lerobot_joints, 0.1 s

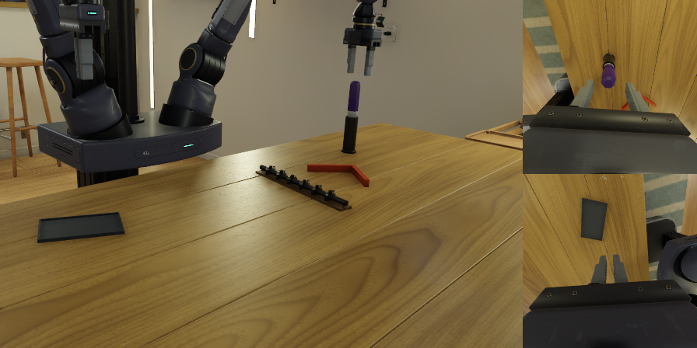R joints -4 1 -12 98 -20 79 -85, 373 -338 281, 0 0 -100, -99 16 0, 11. L joints 1 23 -47 71 2 79 -143, 415 520 254, 0 -1 -100, 99 -16 0, 56. Torso joints 454. Base. Camera 1265 -798 397, -65 70 -30, 72 69 5
{"right_j1.pos": -4.3, "right_j2.pos": 0.9, "right_j3.pos": -11.7, "right_j4.pos": 98.0, "right_j5.pos": -20.1, "right_j6.pos": 79.0, "right_j7.pos": -84.6, "right_grip.pos": 10, "left_j1.pos": 1.0, "left_j2.pos": 22.5, "left_j3.pos": -46.7, "left_j4.pos": 71.0, "left_j5.pos": 1.7, "left_j6.pos": 78.9, "left_j7.pos": -142.6, "left_grip.pos": 51, "t1.pos": 454.5, "forward.pos": 0.0, "left.pos": 0.0, "turn_left.pos": 0.0}

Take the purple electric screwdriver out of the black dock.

{"right_j1.pos": -4.3, "right_j2.pos": 0.9, "right_j3.pos": -11.7, "right_j4.pos": 98.0, "right_j5.pos": -20.1, "right_j6.pos": 79.0, "right_j7.pos": -84.6, "right_grip.pos": 10, "left_j1.pos": 1.0, "left_j2.pos": 22.5, "left_j3.pos": -46.4, "left_j4.pos": 72.4, "left_j5.pos": 1.6, "left_j6.pos": 77.5, "left_j7.pos": -142.9, "left_grip.pos": 44, "t1.pos": 454.5, "forward.pos": 0.1, "left.pos": 0.0, "turn_left.pos": 0.0}
